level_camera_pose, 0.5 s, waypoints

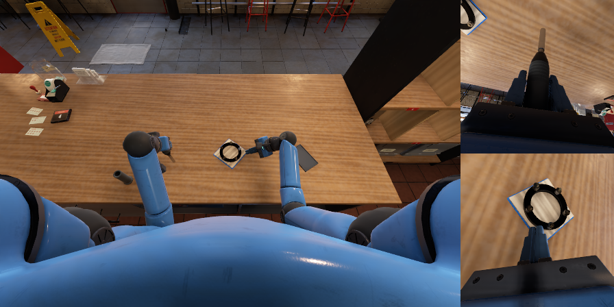R 98 772 420, -68 72 13, -32 -45 83, 0. L -275 594 351, -9 87 49, -98 0 -19, 38. Base. Head 0 62. Camera 846, 0 88 47, 100 0 0
R524693355432572513468455583000 L431648338491587549402500481038 B500500500 E500500

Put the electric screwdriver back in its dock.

R532692353452586514427451549030 L401646331475587543413500451025
